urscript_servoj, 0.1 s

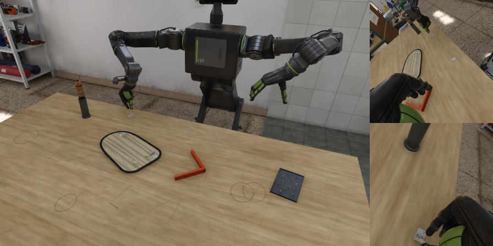R joints 84 77 -101 126 -110 95 -23, 331 -364 65, 8 27 -96, -27 -92 -28, 4, tips 15 33 125, 15 60 126, 6 44 75, -10 40 66, -21 39 59. L joints 134 71 -126 93 -41 83 109, 401 333 282, 0 0 -100, -1 100 0, 96, tips 15 12 123, 21 -106 124, 4 -106 125, -13 -107 122, -28 -104 102. Torso joints 369. Base. Camera 1333 367 728, -78 -32 -54, -38 93 0
servoj([1.4624, 1.3371, -1.7696, 2.1905, -1.9157, 1.6660, -0.3937]) # right
rq_move(244) # right
set_thumb([0.015, 0.033, 0.125]) # right
set_index([0.015, 0.060, 0.126]) # right
set_middle([0.006, 0.044, 0.075]) # right
set_ring([-0.010, 0.040, 0.066]) # right
set_little([-0.021, 0.039, 0.059]) # right
servoj([2.3433, 1.2330, -2.1963, 1.6271, -0.7190, 1.4560, 1.9012]) # left
rq_move(0) # left
set_thumb([0.015, 0.012, 0.123]) # left
set_index([0.021, -0.106, 0.124]) # left
set_middle([0.004, -0.106, 0.125]) # left
set_ring([-0.013, -0.107, 0.122]) # left
set_little([-0.028, -0.104, 0.102]) # left
set_torso([0.369])
set_base([0.000, 0.000, 0.0000])

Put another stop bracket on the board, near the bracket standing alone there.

servoj([1.4235, 1.3299, -1.7946, 2.1914, -1.9781, 1.6358, -0.4377]) # right
rq_move(242) # right
set_base([0.000, 0.000, -0.0002])
